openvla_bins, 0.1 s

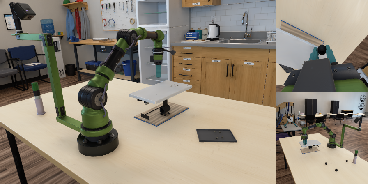R 122 -104 1280, 4 95 31, 12 -31 94, 29. Camera 1258, -6 -95 -32

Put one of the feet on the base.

139 130 126 128 132 129 68
